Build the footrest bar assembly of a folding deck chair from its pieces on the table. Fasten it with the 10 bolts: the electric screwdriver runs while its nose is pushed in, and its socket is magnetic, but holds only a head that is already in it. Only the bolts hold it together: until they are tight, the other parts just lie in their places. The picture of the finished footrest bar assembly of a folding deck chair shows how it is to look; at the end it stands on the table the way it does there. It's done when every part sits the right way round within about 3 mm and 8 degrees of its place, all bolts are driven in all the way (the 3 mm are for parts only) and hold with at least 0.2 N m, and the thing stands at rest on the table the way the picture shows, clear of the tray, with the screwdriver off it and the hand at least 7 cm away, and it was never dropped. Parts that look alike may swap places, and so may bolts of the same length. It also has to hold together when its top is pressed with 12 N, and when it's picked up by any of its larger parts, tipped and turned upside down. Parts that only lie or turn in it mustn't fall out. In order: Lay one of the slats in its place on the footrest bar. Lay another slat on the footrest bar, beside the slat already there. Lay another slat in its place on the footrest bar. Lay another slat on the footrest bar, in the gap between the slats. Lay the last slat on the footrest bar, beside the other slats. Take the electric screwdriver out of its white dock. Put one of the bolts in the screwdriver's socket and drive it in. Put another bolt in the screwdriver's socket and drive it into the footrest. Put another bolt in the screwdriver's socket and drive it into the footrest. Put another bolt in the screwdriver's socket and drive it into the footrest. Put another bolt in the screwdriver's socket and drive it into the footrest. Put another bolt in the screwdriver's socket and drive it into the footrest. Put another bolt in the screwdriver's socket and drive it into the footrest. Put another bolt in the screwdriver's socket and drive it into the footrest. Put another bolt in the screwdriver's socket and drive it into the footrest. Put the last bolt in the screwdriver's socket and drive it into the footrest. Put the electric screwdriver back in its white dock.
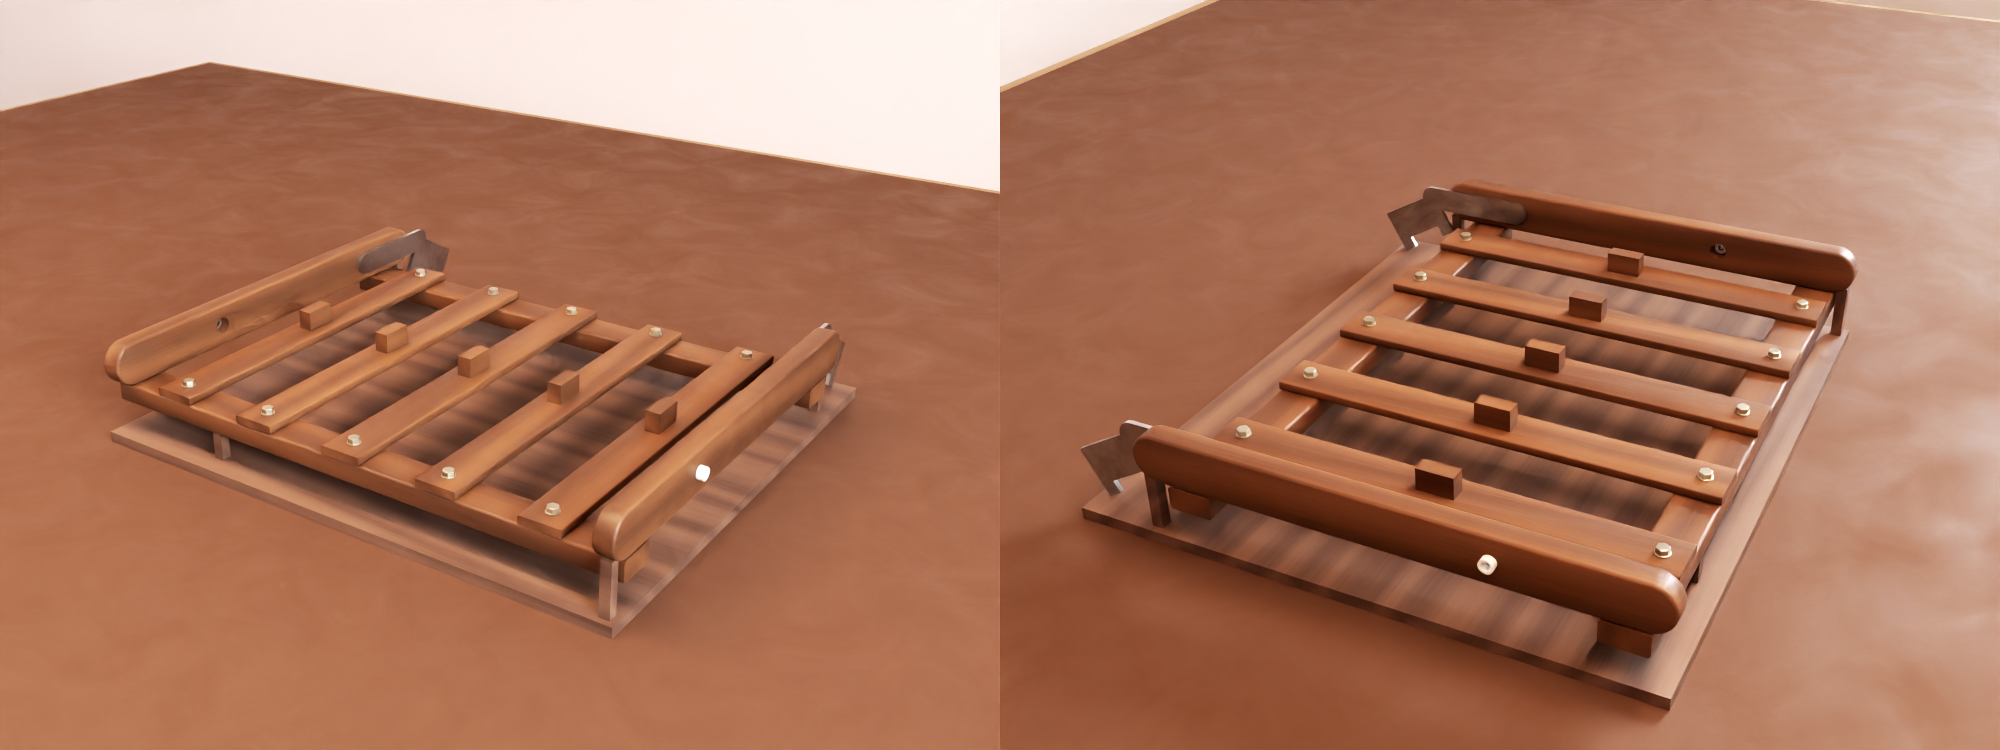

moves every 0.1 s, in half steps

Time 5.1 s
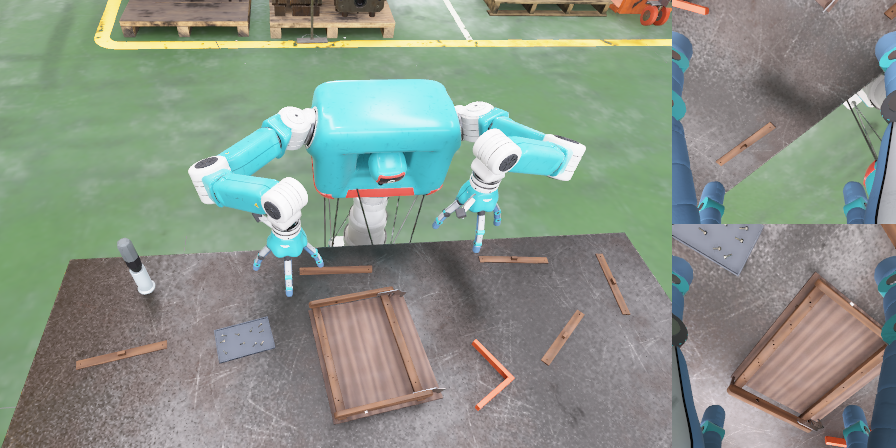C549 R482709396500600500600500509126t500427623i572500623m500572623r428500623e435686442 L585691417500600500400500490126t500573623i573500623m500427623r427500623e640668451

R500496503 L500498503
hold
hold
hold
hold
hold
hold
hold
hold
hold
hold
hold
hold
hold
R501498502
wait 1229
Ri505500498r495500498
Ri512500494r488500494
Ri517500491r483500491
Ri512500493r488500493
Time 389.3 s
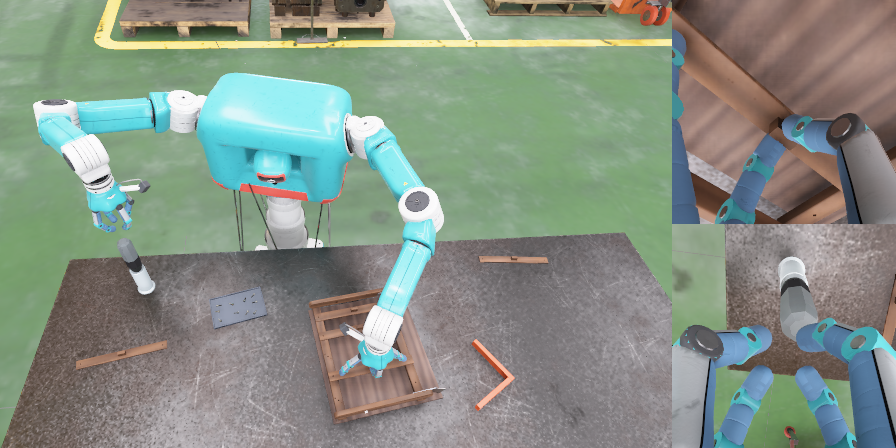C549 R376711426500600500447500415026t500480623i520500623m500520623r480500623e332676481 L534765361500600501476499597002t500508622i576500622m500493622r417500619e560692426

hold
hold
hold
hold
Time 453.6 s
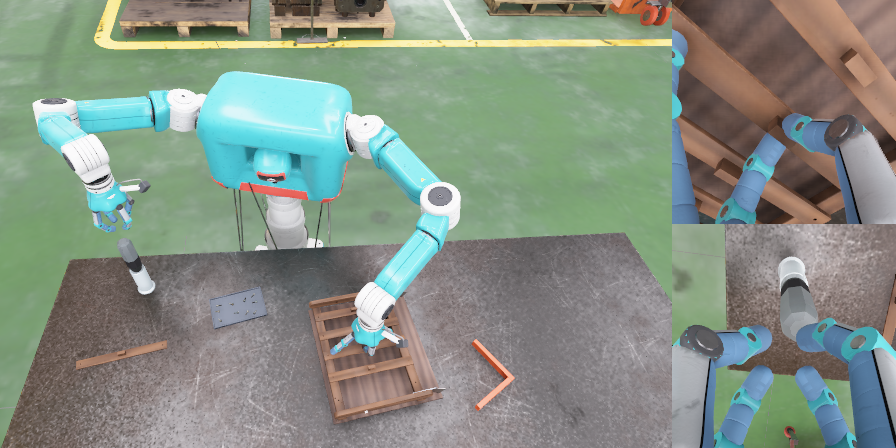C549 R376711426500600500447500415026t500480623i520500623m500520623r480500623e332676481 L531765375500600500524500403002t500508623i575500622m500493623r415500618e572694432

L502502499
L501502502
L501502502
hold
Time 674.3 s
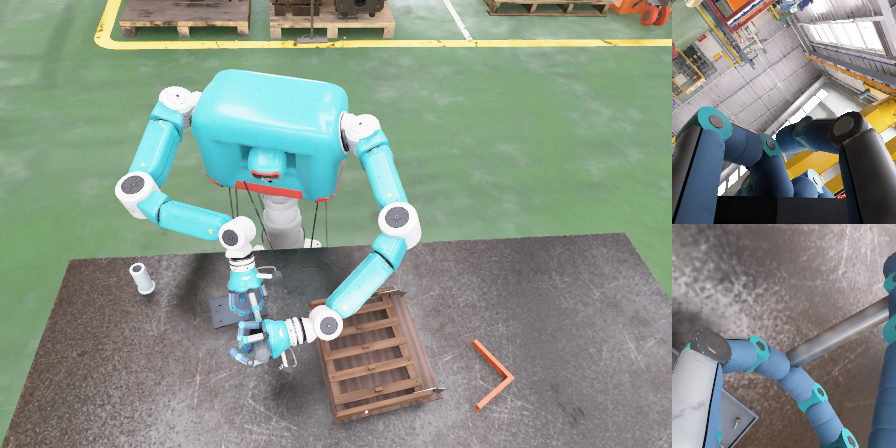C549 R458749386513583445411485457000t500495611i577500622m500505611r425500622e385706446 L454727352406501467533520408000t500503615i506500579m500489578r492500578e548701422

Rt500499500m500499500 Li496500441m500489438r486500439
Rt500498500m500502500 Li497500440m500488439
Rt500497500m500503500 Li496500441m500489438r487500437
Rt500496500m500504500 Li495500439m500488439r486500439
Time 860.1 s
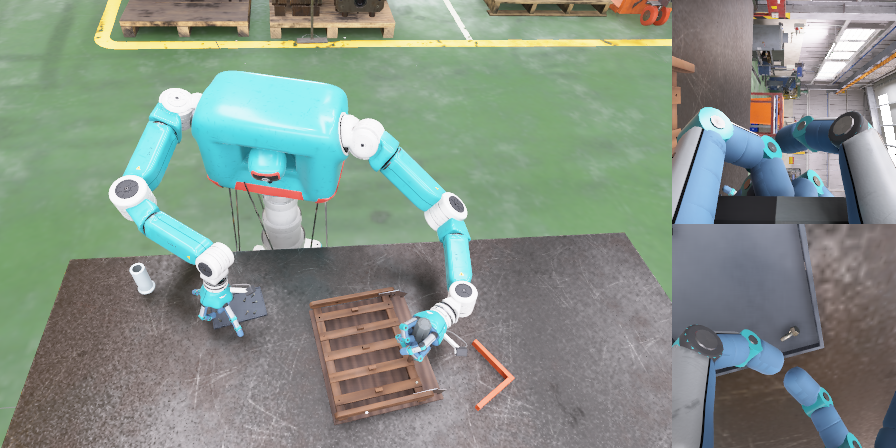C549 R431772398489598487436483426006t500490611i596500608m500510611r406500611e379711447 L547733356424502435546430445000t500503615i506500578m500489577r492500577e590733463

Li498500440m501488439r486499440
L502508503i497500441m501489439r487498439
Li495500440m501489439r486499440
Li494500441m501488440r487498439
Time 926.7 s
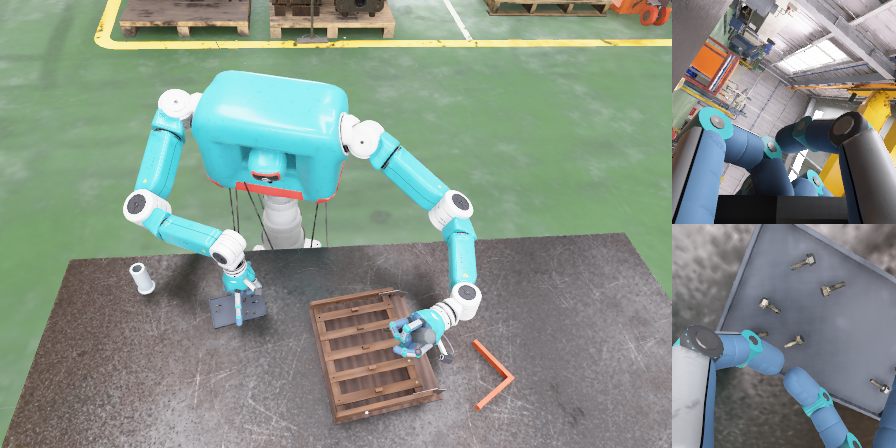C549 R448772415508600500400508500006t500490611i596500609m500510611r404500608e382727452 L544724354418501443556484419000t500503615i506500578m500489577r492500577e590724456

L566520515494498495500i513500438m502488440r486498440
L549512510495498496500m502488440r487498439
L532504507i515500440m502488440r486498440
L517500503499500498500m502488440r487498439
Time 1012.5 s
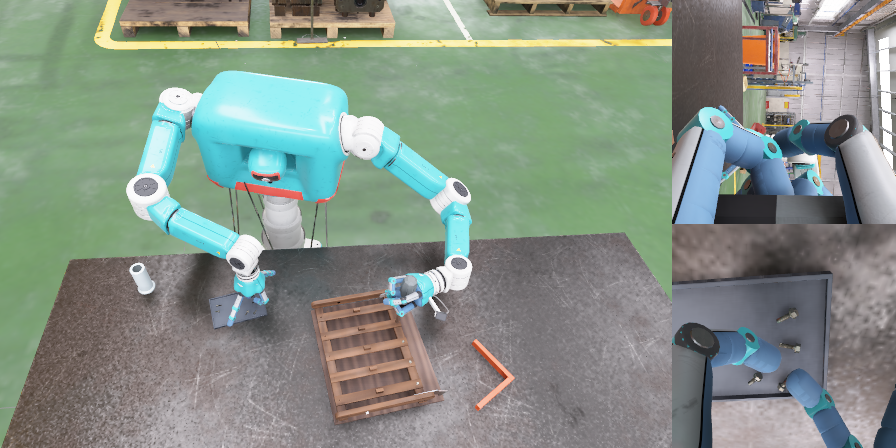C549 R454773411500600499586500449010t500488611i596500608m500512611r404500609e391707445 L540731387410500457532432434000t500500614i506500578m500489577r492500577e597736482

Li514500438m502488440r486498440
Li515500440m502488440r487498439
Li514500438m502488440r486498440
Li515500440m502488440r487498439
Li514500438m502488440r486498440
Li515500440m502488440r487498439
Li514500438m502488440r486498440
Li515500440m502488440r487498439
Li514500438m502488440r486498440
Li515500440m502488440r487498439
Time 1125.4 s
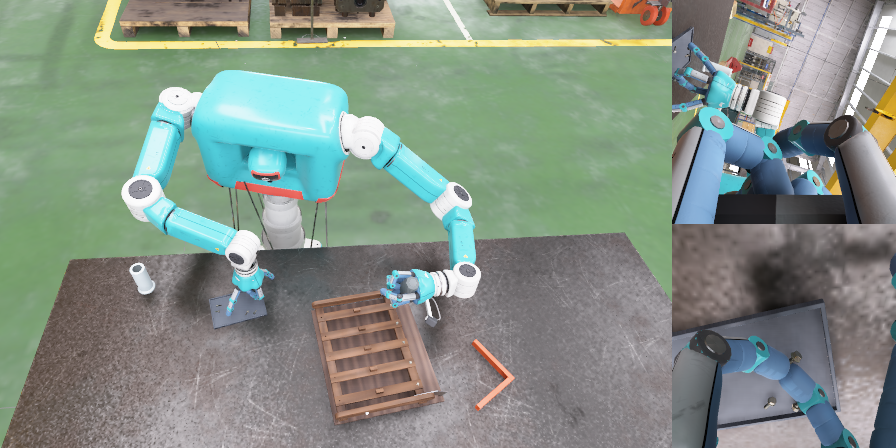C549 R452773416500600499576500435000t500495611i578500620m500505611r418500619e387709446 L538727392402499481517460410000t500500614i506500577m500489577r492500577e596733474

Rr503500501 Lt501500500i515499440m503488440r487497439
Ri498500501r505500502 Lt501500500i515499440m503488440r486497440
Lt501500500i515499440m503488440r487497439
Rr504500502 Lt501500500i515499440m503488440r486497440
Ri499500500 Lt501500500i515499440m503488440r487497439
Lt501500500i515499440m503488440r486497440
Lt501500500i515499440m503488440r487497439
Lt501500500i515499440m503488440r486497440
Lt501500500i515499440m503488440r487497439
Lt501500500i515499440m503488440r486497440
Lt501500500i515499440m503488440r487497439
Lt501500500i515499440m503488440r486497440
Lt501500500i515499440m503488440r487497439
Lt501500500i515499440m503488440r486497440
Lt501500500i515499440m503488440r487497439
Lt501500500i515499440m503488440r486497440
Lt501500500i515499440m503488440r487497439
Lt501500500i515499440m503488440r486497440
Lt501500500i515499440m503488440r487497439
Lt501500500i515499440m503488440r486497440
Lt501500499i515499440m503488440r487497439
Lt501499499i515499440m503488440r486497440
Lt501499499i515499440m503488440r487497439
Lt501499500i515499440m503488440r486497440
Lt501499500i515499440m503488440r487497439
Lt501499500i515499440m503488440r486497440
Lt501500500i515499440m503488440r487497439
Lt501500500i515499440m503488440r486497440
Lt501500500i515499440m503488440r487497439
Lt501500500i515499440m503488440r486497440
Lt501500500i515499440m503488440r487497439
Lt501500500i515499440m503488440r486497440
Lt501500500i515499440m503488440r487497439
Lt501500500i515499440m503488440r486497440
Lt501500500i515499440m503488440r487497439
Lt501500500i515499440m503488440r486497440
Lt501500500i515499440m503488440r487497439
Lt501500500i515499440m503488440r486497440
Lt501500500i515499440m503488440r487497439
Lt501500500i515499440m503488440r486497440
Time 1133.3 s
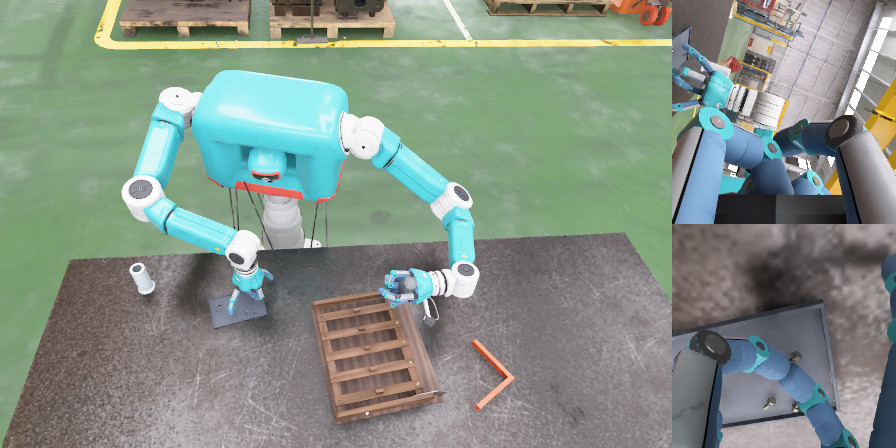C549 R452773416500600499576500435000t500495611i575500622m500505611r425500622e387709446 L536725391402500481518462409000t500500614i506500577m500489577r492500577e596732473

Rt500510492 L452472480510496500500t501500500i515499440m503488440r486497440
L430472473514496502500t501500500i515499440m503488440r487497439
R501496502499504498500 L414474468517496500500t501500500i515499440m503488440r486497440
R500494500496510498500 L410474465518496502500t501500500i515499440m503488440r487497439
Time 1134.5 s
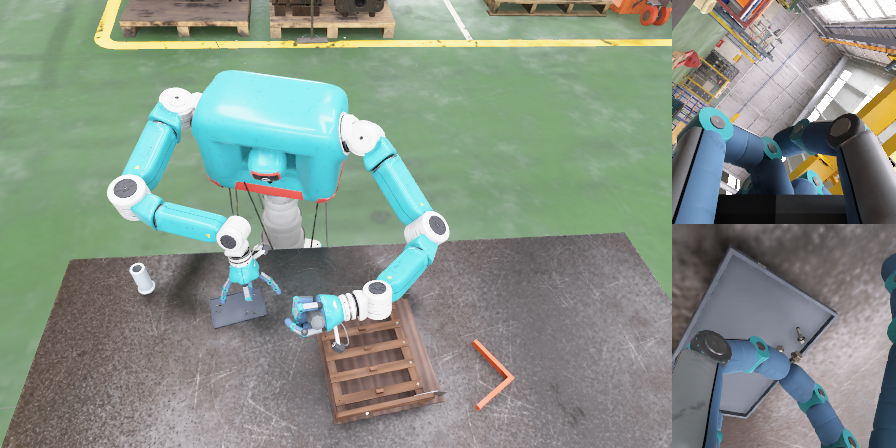C549 R453766410514595473508472404000t500495611i575500622m500506611r425500622e378710448 L480720365404500471529502404000t500500614i506500577m500489577r492500577e573730442

R498476487487560470500 L405516459519494503500t501499500i515499440m503488440r486497440
R500478486488558469500 L404518460517494503500t501499499i515499440m503488440r487497439
R501478487489558466500 L412520464517494503500t501499499i515499440m503488440r486497440
R501476487491556462500 L426520471514496502500t501499500i515499440m503488440r487497439
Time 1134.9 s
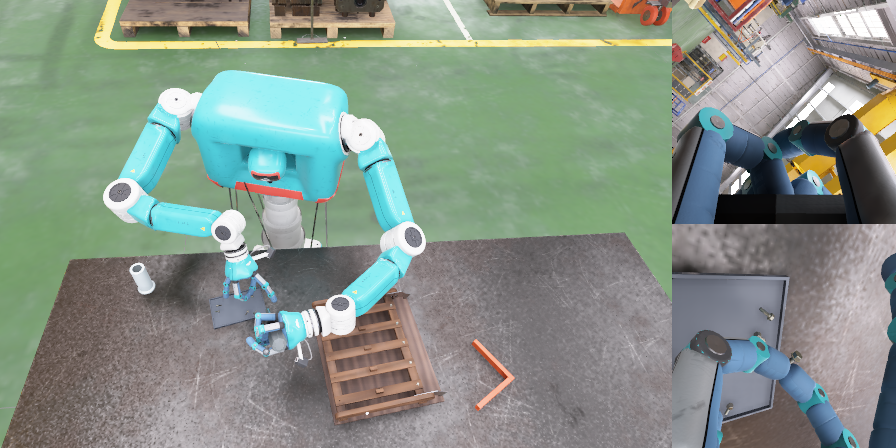C549 R453761406521588457459468415000t500495611i575500622m500506611r425500622e373716450 L460725356405500468532515406000t500499613i506500577m500490577r492500577e555730433

R500476486492554461500 L446516479511496502500t501500500i515499440m503488440r486497440
R501478487491552460500e489534515 L465508488508496501500t501500500i515499440m503488440r487497439
R504480485492548461500 L482502495504498499500t501500500i515499440m503488440r486497440
R505480479495540465500 Lt501500500i515499440m503488440r487497439
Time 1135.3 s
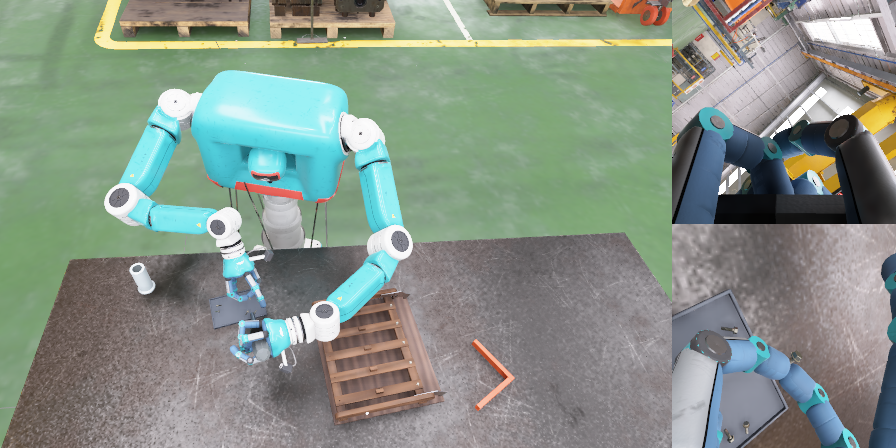C549 R453757402527578444423483439000t500495611i575500622m500506611r425500622e371723453 L454727353406500466533519408000t500500613i506500577m500490577r492500577e546730430

R508484477498530472500 Lt501500500i515499440m503488440r486497440
R508490480497520482500 Lt501500500i515499440m503488440r487497439
R506494484498512490500 Lt501500500i515499440m503488440r486497440
R506496488 Lt501499500i515499440m503488440r487497439
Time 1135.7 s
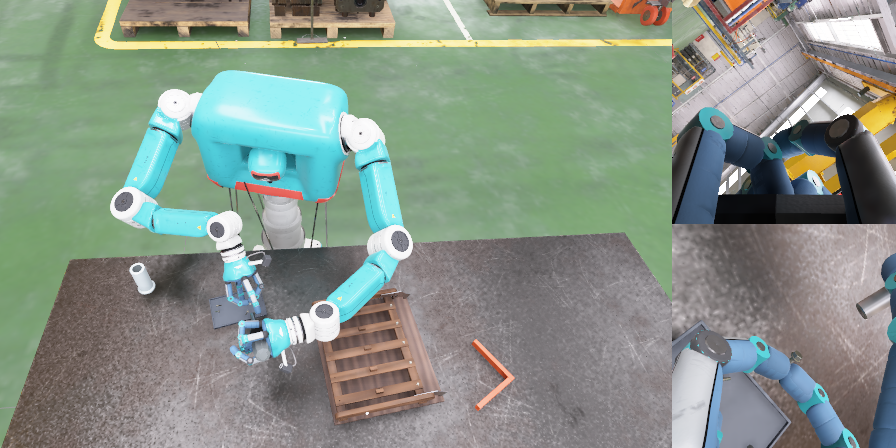C549 R455755397529574439414493450000t500495611i575500622m500506611r425500622e373728455 L454727353406500466533519408000t500500613i506500577m500490577r492500577e546730430

R504496492 Lt501499500i515499440m503488440r486497440
Lt501499500i515499440m503488440r487497439
Lt501500500i515499440m503488440r486497440
Lt501500500i515499440m503488440r487497439
Lt501500500i515499440m503488440r486497440
Lt501500500i515499440m503488440r487497439
Lt501500500i515499440m503488440r486497440
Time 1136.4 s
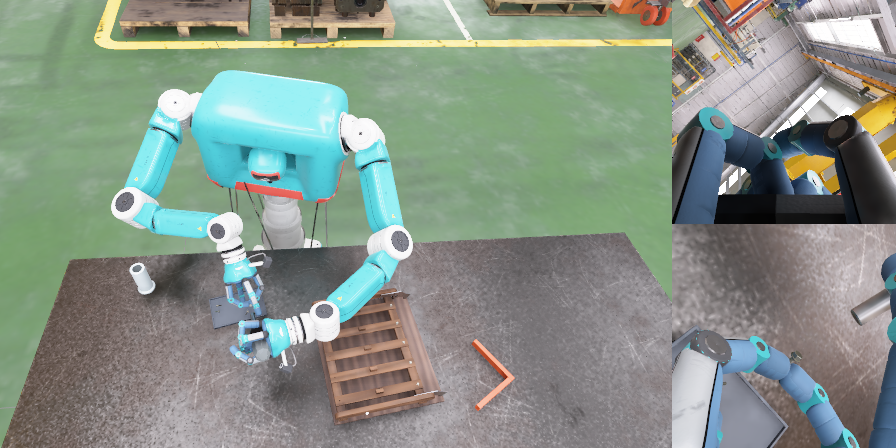C549 R455755396529574439414492450000t500495611i575500622m500506611r425500622e373727454 L454727353406500466533519408000t500500614i506500577m500490577r492500577e546730430

Lt501501500i515499440m503488440r487497439
Lt501501500i515499440m503488440r486497440
Lt501500500i515499440m503488440r487497439
Lt501500500i515499440m503488440r486497440
Lt501500500i515499440m503488440r487497439
Lt501500500i515499440m503488440r486497440
Lt501499500i515499440m503488440r487497439
Lt501499499i515499440m503488440r486497440
Lt501499499i515499440m503488440r487497439
Lt501500499i515499440m503488440r486497440
Lt501500500i515499440m503488440r487497439
Lt501500500i515499440m503488440r486497440
Lt501499500i515499440m503488440r487497439
Lt501499500i515499440m503488440r486497440
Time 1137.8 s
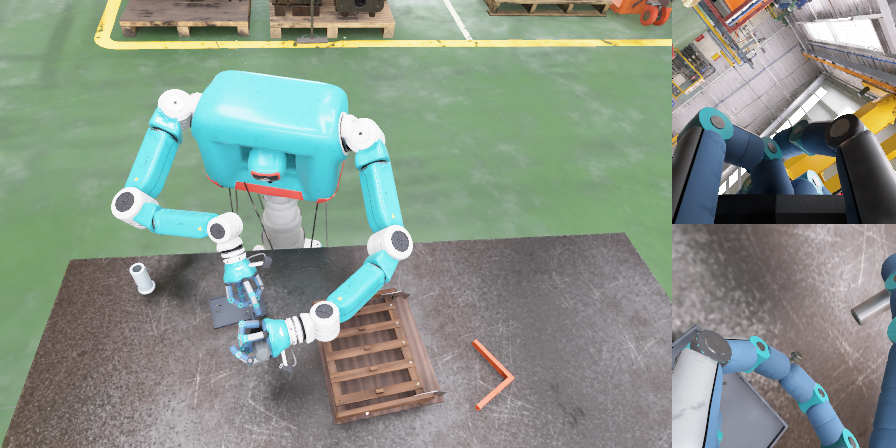C549 R455755396529574439414492450000t500495611i575500622m500506611r425500622e373727454 L454727353406500466533519408000t500499613i506500577m500490577r492500577e546730430

Lt501499500i515499440m503488440r487497439
Lt501500500i515499440m503488440r486497440
Lt501500500i515499440m503488440r487497439
Lt501500500i515499440m503488440r486497440
Lt501500500i515499440m503488440r487497439
Lt501500500i515499440m503488440r486497440
Lt501500500i515499440m503488440r487497439
Lt501500500i515499440m503488440r486497440
Lt501500500i515499440m503488440r487497439
Lt501500500i515499440m503488440r486497440
Lt501500500i515499440m503488440r487497439
Lt501500500i515499440m503488440r486497440
Lt501500500i515499440m503488440r487497439
Lt501500500i515499440m503488440r486497440
Lt501500500i515499440m503488440r487497439
Lt501500500i515499440m503488440r486497440
Lt501500500i515499440m503488440r487497439
Lt501499500i515499440m503488440r486497440
Lt501499500i515499440m503488440r487497439
Lt501499499i515499440m503488440r486497440
Lt501500499i515499440m503488440r487497439
Lt501500500i515499440m503488440r486497440
Lt501500500i515499440m503488440r487497439
Lt501500500i515499440m503488440r486497440
Lt501500500i515499440m503488440r487497439
Lt501500500i515499440m503488440r486497440
Lt501500500i515499440m503488440r487497439
Lt501500500i515499440m503488440r486497440
Lt501500500i515499440m503488440r487497439
Lt501500500i515499440m503488440r486497440
Lt501500500i515499440m503488440r487497439
Lt501500500i515499440m503488440r486497440
Lt501500500i515499440m503488440r487497439
Lt501499500i515499440m503488440r486497440
Lt501499500i515499440m503488440r487497439
Lt501499500i515499440m503488440r486497440
Lt501500500i515499440m503488440r487497439
Lt501500500i515499440m503488440r486497440
Lt501500500i515499440m503488440r487497439
Lt501500500i515499440m503488440r486497440
Lt501500500i515499440m503488440r487497439
Lt501500500i515499440m503488440r486497440
Lt501500500i515499440m503488440r487497439
Lt501500500i515499440m503488440r486497440
Lt501500500i515499440m503488440r487497439
Lt501500500i515499440m503488440r486497440
Lt501500500i515499440m503488440r487497439
Lt501500500i515499440m503488440r486497440
Lt501500500i515499440m503488440r487497439
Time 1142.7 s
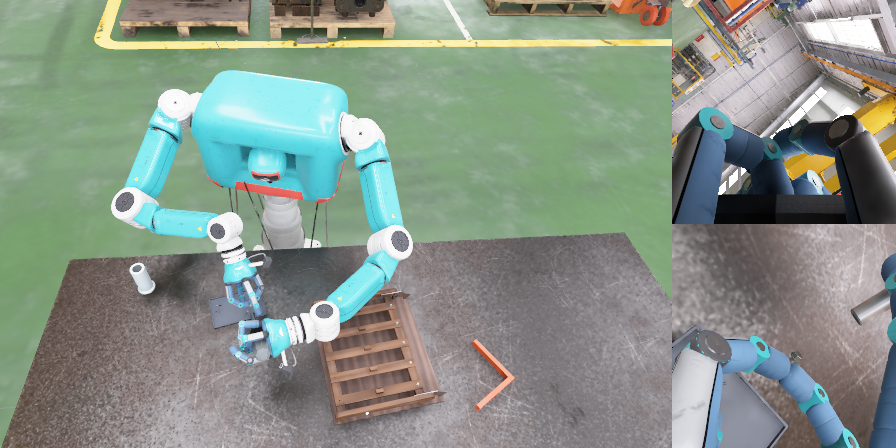C549 R455755396529574439414492450000t500495611i575500622m500506611r425500622e373727454 L454728353406500466533519408000t500500614i506500577m500490577r492500577e546730430

Lt501500500i515499440m503488440r486497440
Lt501500500i515499440m503488440r487497439
Lt501500500i515499440m503488440r486497440
Lt501500500i515499440m503488440r487497439
Lt501500500i515499440m503488440r486497440
R500494497 Lt501500500i515499440m503488440r487497439
R502492489 Lt501500500i515499440m503488440r486497440
R503488483 Lt501500500i515499440m503488440r487497439
R505488482500498497500 Lt501500500i515499440m503488440r486497440
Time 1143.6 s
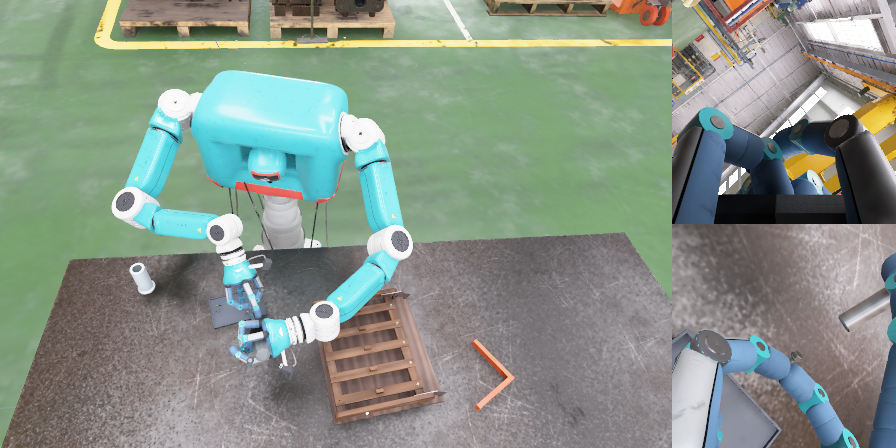C549 R456754394529574439414492450000t500495611i575500622m500506611r425500622e374726454 L454728353406500466533519408000t500500614i506500577m500490577r492500577e546730430

R506488484 Lt501500500i515499440m503488440r487497439
R505488487 Lt501500500i515499440m503488440r486497440
R505488487 Lt501500500i515499440m503488440r487497439
R502488489e505486494 Lt501500500i515499440m503488440r486497440
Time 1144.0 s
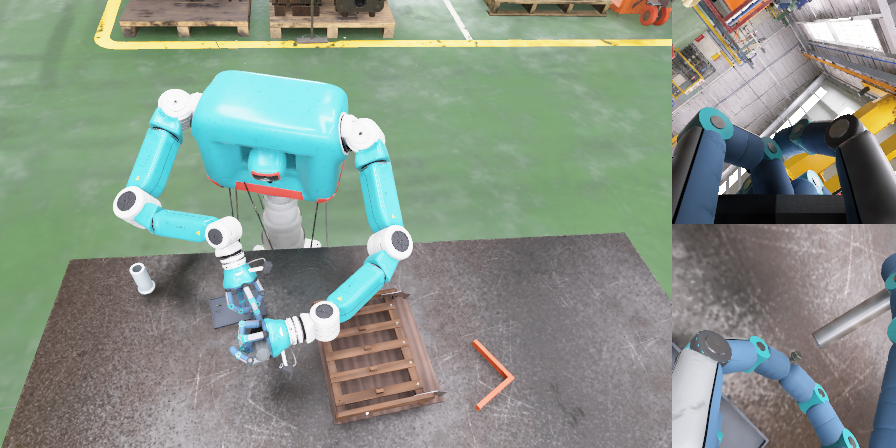C549 R457752390530574440414494449000t500495611i575500622m500506611r425500622e376725452 L454727353406500466533519408000t500500614i506500577m500490577r492500577e546730430

R500488493 Lt501500500i515499440m503488440r487497439
R499490496 Lt501500499i515499440m503488440r486497440
R502492496 Lt501500499i515499440m503488440r487497439
Lt501500500i515499440m503488440r486497440
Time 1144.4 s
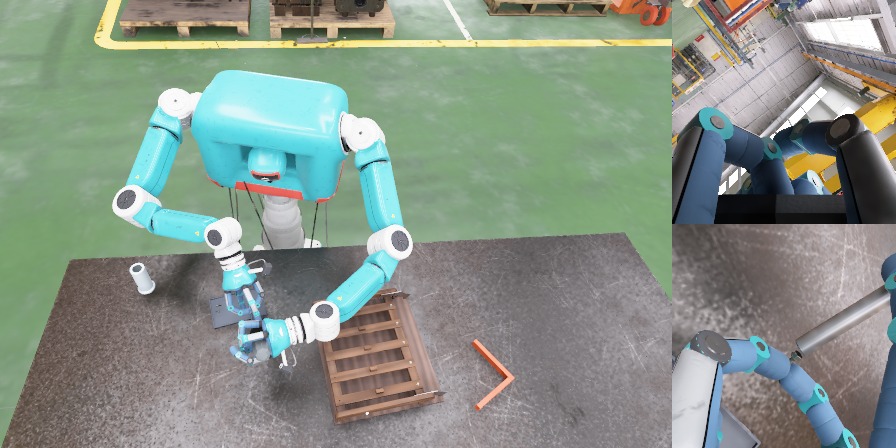C549 R457751388530574440414494449000t500495611i575500622m500506611r425500622e377723452 L454728353406500466533519408000t500500613i506500577m500490577r492500577e546730430

R502498499 Lt501499500i515499440m503488440r487497439
R500498497 Lt501499500i515499440m503488440r486497440
Lt501499499i515499440m503488440r487497439
R502496499503500500500 Lt501499499i515499440m503488440r486497440
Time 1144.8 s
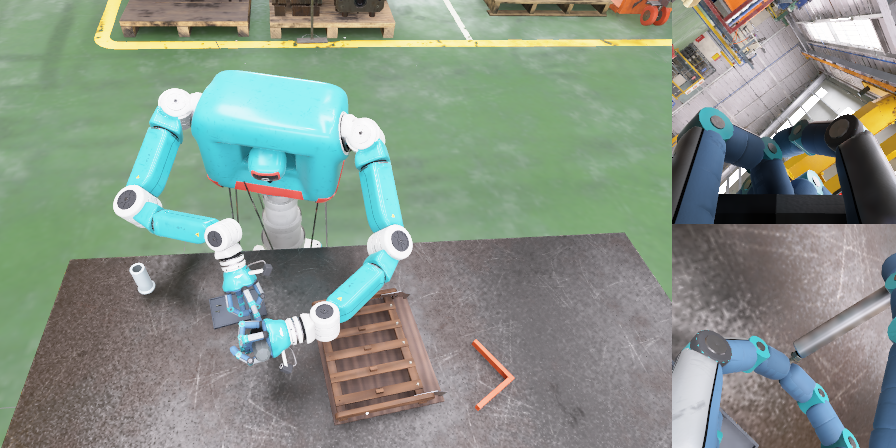C549 R457751388530574440414494449000t500495611i576500622m500506611r425500622e377723452 L454727353406500466533519408000t500500613i506500577m500490577r492500577e546730430

R502494499508502501500 Lt501499500i515499440m503488440r487497439
R502494499512502504500 Lt501500500i515499440m503488440r486497440
R502492499515502504500 Lt501500500i515499440m503488440r487497439
R503492500517504503500 Lt501500500i515499440m503488440r486497440
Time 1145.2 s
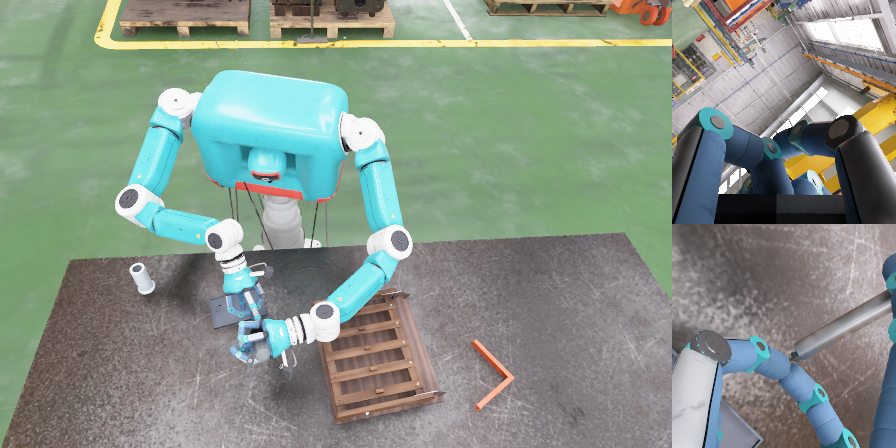C549 R458751388528579446414496449000t500495611i576500621m500506611r425500622e380721450 L454727353406500467533519408000t500499613i506500577m500490577r492500577e546730430

R501492502513504501500 Lt501500500i515499440m503488440r487497439
R500494503506502501500 L500496503t501500500i515499440m503488440r486497440
Lt501500500i515499440m503488440r487497439
Lt501500500i515499440m503488440r486497440
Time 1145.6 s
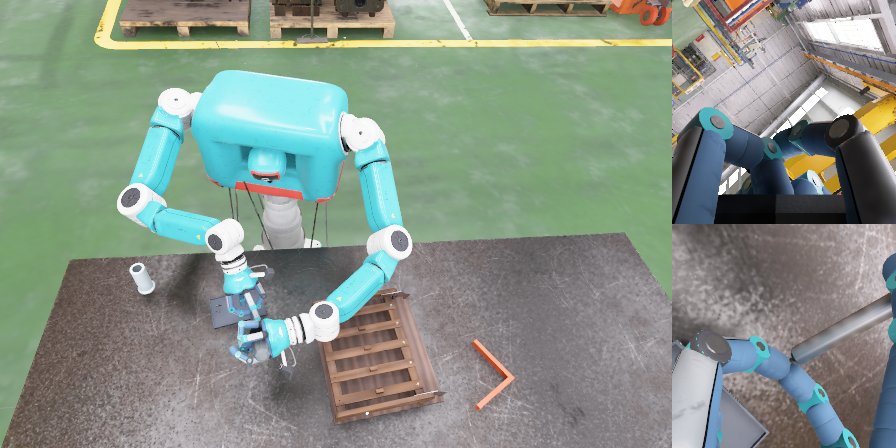C549 R458750388527583450413498450000t500495611i576500621m500506611r425500622e381719449 L454727353406500466533519408000t500499613i506500577m500490577r492500577e546730430

Lt501500500i515499440m503488440r487497439
Lt501500500i515499440m503488440r486497440
Lt501499500i515499440m503488440r487497439
Lt501499500i515499440m503488440r486497440
Lt501499500i515499440m503488440r487497439
Lt501500500i515499440m503488440r486497440
Lt501500500i515499440m503488440r487497439
Lt501500500i515499440m503488440r486497440
Lt501500500i515499440m503488440r487497439
Lt501500500i515499440m503488440r486497440
Lt501500500i515499440m503488440r487497439
Lt501501500i515499440m503488440r486497440
Lt501501500i515499440m503488440r487497439
Lt501500500i515499440m503488440r486497440
Lt501500500i515499440m503488440r487497439
Lt501500500i515499440m503488440r486497440
Lt501499500i515499440m503488440r487497439
Lt501499499i515499440m503488440r486497440
Lt501499499i515499440m503488440r487497439
Lt501500499i515499440m503488440r486497440
Lt501500500i515499440m503488440r487497439
Lt501500500i515499440m503488440r486497440
Lt501499500i515499440m503488440r487497439
Lt501499500i515499440m503488440r486497440
Lt501499500i515499440m503488440r487497439
Lt501499500i515499440m503488440r486497440
Lt501500500i515499440m503488440r487497439
Lt501500500i515499440m503488440r486497440
Lt501500500i515499440m503488440r487497439
Lt501500500i515499440m503488440r486497440
Lt501500500i515499440m503488440r487497439
Lt501500500i515499440m503488440r486497440
Lt501500500i515499440m503488440r487497439
Lt501500500i515499440m503488440r486497440
Lt501500500i515499440m503488440r487497439
Lt501500500i515499440m503488440r486497440
Lt501500500i515499440m503488440r487497439
Lt501500500i515499440m503488440r486497440
Lt501500500i515499440m503488440r487497439
Lt501500500i515499440m503488440r486497440
Lt501500500i515499440m503488440r487497439
Lt501500500i515499440m503488440r486497440
Lt501500500i515499440m503488440r487497439
Lt501500500i515499440m503488440r486497440
Lt501500500i515499440m503488440r487497439
Lt501500500i515499440m503488440r486497440
Lt501500500i515499440m503488440r487497439
Lt501500500i515499440m503488440r486497440
Lt501500500i515499440m503488440r487497439
Lt501500499i515499440m503488440r486497440
Lt501499499i515499440m503488440r487497439
Lt501499499i515499440m503488440r486497440
Lt501499500i515499440m503488440r487497439
Lt501499500i515499440m503488440r486497440
Lt501499500i515499440m503488440r487497439
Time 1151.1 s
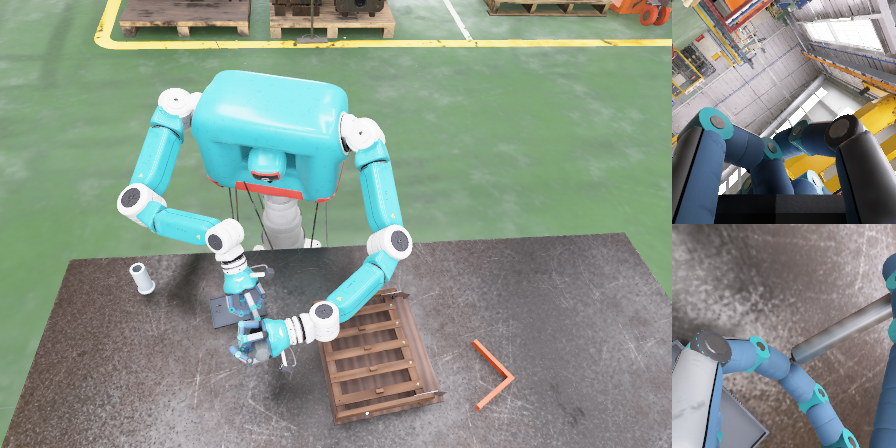C549 R458750388527583450413498450000t500495611i576500621m500506611r425500622e381719449 L454727353406500466533519408000t500500613i506500577m500490577r492500577e546730430

Lt501500500i515499440m503488440r486497440
Lt501500500i515499440m503488440r487497439
Lt501500500i515499440m503488440r486497440
Lt501500500i515499440m503488440r487497439
Lt501500500i515499440m503488440r486497440
Lt501500500i515499440m503488440r487497439
Lt501500500i515499440m503488440r486497440
Lt501500500i515499440m503488440r487497439
Lt501500500i515499440m503488440r486497440
Lt501500500i515499440m503488440r487497439
Lt501500500i515499440m503488440r486497440
Lt501500500i515499440m503488440r487497439
Lt501500500i515499440m503488440r486497440
Lt501500500i515499440m503488440r487497439
Lt501500500i515499440m503488440r486497440
Lt501500500i515499440m503488440r487497439
Lt501500500i515499440m503488440r486497440
Lt501499500i515499440m503488440r487497439
Lt501499499i515499440m503488440r486497440
Lt501499499i515499440m503488440r487497439
Lt501500500i515499440m503488440r486497440
Lt501500500i515499440m503488440r487497439
Lt501500500i515499440m503488440r486497440
Lt501500500i515499440m503488440r487497439
Lt501500500i515499440m503488440r486497440
Lt501500500i515499440m503488440r487497439
Lt501500500i515499440m503488440r486497440
Lt501500500i515499440m503488440r487497439
Lt501500500i515499440m503488440r486497440
Lt501500500i515499440m503488440r487497439
Lt501500500i515499440m503488440r486497440
Lt501500500i515499440m503488440r487497439
Lt501500500i515499440m503488440r486497440
Lt501499500i515499440m503488440r487497439
Lt501499500i515499440m503488440r486497440
Lt501499500i515499440m503488440r487497439
Lt501500500i515499440m503488440r486497440
Lt501500500i515499440m503488440r487497439
Lt501500500i515499440m503488440r486497440
Lt501500500i515499440m503488440r487497439
Lt501500500i515499440m503488440r486497440
Lt501500500i515499440m503488440r487497439
Lt501500500i515499440m503488440r486497440
Lt501500500i515499440m503488440r487497439
Lt501500500i515499440m503488440r486497440
Lt501500500i515499440m503488440r487497439
Lt501500500i515499440m503488440r486497440
Lt501500500i515499440m503488440r487497439
Lt501500500i515499440m503488440r486497440
Lt501500500i515499440m503488440r487497439
Lt501500500i515499440m503488440r486497440
Lt501500500i515499440m503488440r487497439
Lt501500500i515499440m503488440r486497440
Lt501500500i515499440m503488440r487497439
Lt501500500i515499440m503488440r486497440
Lt501500500i515499440m503488440r487497439
Lt501500500i515499440m503488440r486497440
Lt501500500i515499440m503488440r487497439
Lt501500500i515499440m503488440r486497440
Lt501500499i515499440m503488440r487497439
Lt501500499i515499440m503488440r486497440
Lt501500500i515499440m503488440r487497439
Lt501499500i515499440m503488440r486497440
Lt501499500i515499440m503488440r487497439
Lt501499499i515499440m503488440r486497440
Lt501499499i515499440m503488440r487497439
Lt501499500i515499440m503488440r486497440
Lt501500500i515499440m503488440r487497439
Lt501500500i515499440m503488440r486497440
Lt501500500i515499440m503488440r487497439
Lt501500500i515499440m503488440r486497440
Lt501500500i515499440m503488440r487497439
Lt501500500i515499440m503488440r486497440
Lt501500500i515499440m503488440r487497439
Lt501499500i515499440m503488440r486497440
Lt501499500i515499440m503488440r487497439
R500498500t500508493m500486487 Lt501499500i515499440m503488440r486497440
Rt500503497m500493495 Lt501500500i515499440m503488440r487497439
Rt500499500m500501500 Lt501500500i515499440m503488440r486497440
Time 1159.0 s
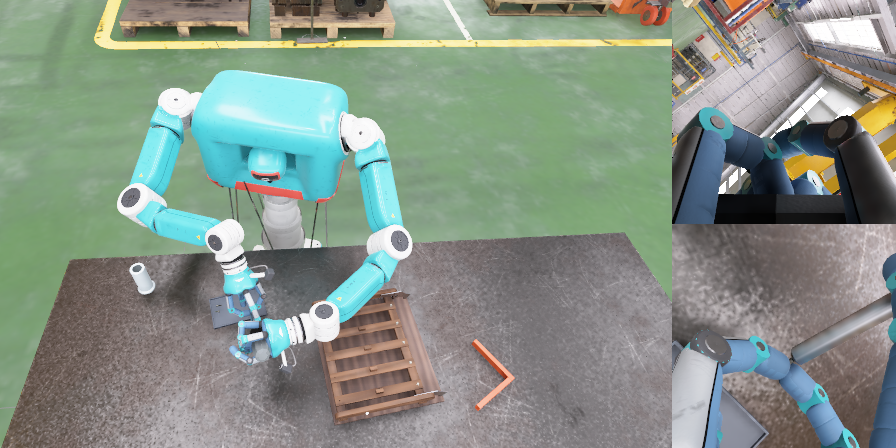C549 R458751387527583450413498450000t500495611i576500621m500506611r425500622e382719449 L454727353406500466533519408000t500499614i506500577m500490577r492500577e546730430

Rt500498500m500502500 Lt501500500i515499440m503488440r487497440
Rt500497500m500504500 Lt501500500i515499440m503488440r486497440
Rt500497500 Lt501500500i515499440m503488440r487497440
Lt501500500i515499440m503488440r486497440
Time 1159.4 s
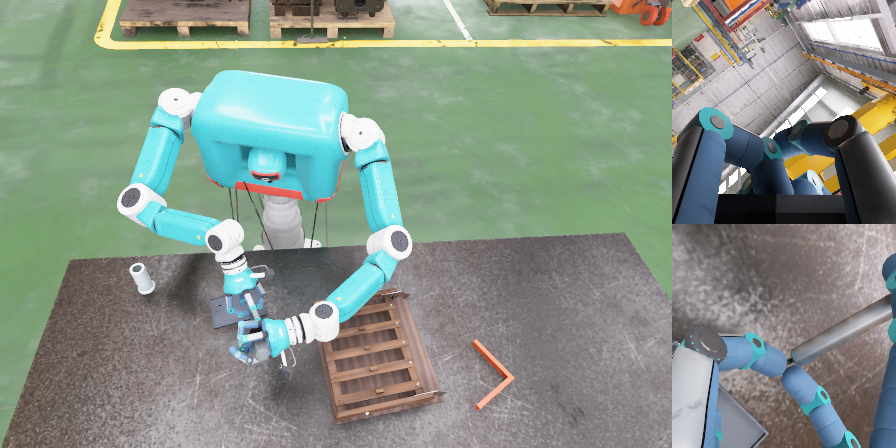C549 R458751387527583450413498450003t500492611i576500621m500508611r425500622e382719449 L454727353406500466533519408000t500500614i506500577m500490577r492500577e546730430

Lt501500500i515499440m503488440r487497440
Lt501501500i515499440m503488440r486497440
R499496506 Lt501501500i515499440m503488440r487497440
R496496512 Lt501500500i515499440m503488440r486497440
R491496521501498502500 Lt501500500i515499440m503488440r487497440
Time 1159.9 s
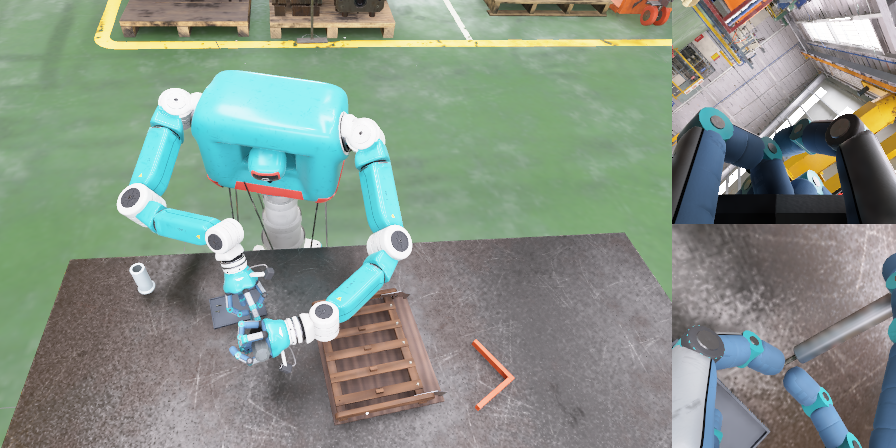C549 R457750388527583450413498450005t500491611i576500621m500509611r425500622e381719450 L454727353406500466533519408000t500501614i506500577m500490577r492500577e546730430

R486494529502496503500t500499500m500501500 Lt501500500i515499440m503488440r486497440
R480492531501488509500 L502492499t501499500i515499440m503488440r487497440
R475490530501478516500 L504488495t501499499i515499440m503488440r486497440
R470490526503464525500i508500496r492500496e473468497 L512480496498504497500t501499499i515499440m503488441r487497440
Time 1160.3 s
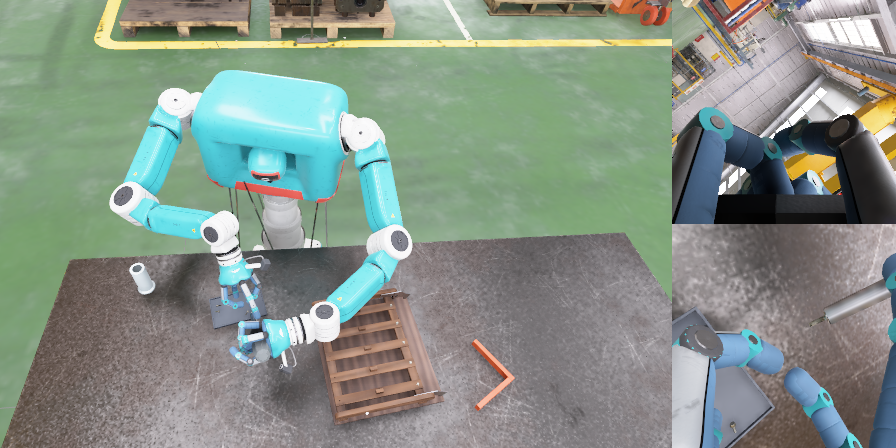C549 R453750394525585454419493442007t500490611i576500621m500510611r425500622e376718450 L454727352406500466533519408000t500500614i506500577m500490577r492500577e546730430

R466492521506452533500i514500492r488500494 L521472502495510496500t501500499i515499440m503488441r486497440
R464496515508444536500i514500492r486500492 L533462516490518492500t501500500i515499440m503488441r487497440
R464504511511438536500i513500491r487500491 L542458532484526491500t501500500i515499440m503488441r486497440
R462514512512434535500r491500493 L554458550477532494500t501499500i515499440m503488441r487497440
